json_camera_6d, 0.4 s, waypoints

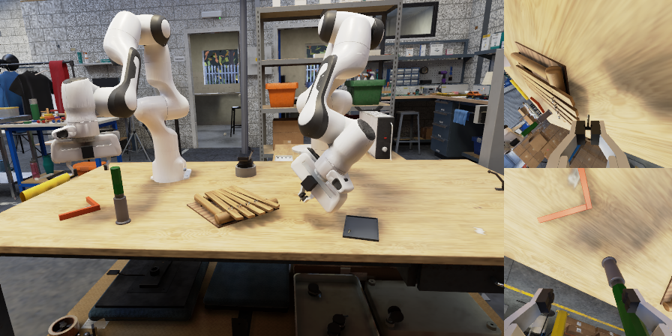R -528 2 1038, 4 97 26, 88 -15 45, 80. L 164 89 998, -52 70 49, 52 72 -46, 6. Camera 436, -4 -96 -26
{"right": {"position": [-0.528, 0.002, 1.038], "rotation": [-0.474, -0.210, 0.855, 0.880, -0.152, 0.450], "gripper": 0.080}, "left": {"position": [0.164, 0.089, 0.998], "rotation": [0.676, -0.018, 0.737, 0.521, 0.718, -0.461], "gripper": 0.006}}

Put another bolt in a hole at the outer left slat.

{"right": {"position": [-0.528, 0.002, 1.038], "rotation": [-0.473, -0.208, 0.856, 0.880, -0.155, 0.449], "gripper": 0.080}, "left": {"position": [0.120, 0.081, 1.021], "rotation": [0.871, 0.301, 0.387, 0.114, 0.643, -0.757], "gripper": 0.000}}
